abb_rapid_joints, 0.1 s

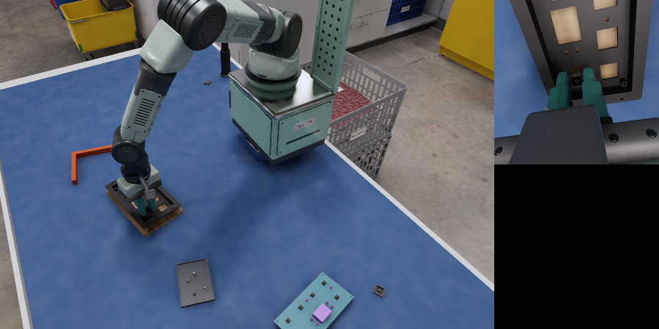R joints -29 58 -22 103 44 27 55, 464 75 803, 0 0 -100, -98 -21 0, 18. Camera 574 795 1602, -37 -62 -69, -86 51 0
MoveAbsJ [-29.3,58.5,-21.8,103.1,43.6,26.8,55.3], vmax, fine, tool0;
g_MoveTo 17.7;

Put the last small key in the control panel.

MoveAbsJ [-28.9,59.1,-21.4,102.8,43.8,26.4,55.0], vmax, fine, tool0;
g_MoveTo 12.8;
